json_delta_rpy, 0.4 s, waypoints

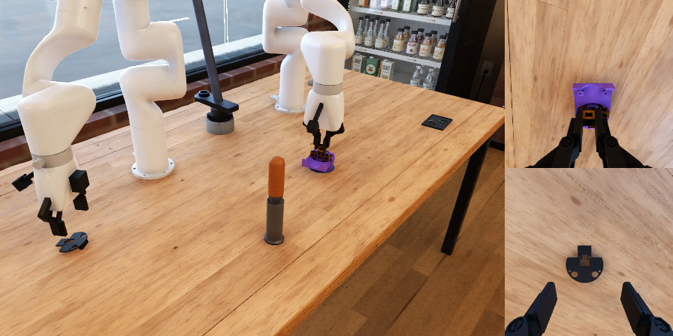R 212 -647 76, 0 0 -100, -57 82 0, 84. L 437 -7 111, -1 1 -100, -96 -28 0, 16. Camera 1011 -902 645, -59 62 -51, 73 69 0

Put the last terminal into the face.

{"right": {"position": {"x": -0.1, "y": -0.1, "z": 0.0}}, "left": {"position": {"x": 0.8, "y": 0.0, "z": -3.7}, "rotation": {"roll": -0.1, "pitch": 0.0, "yaw": 0.0}, "grip": 0.01}}
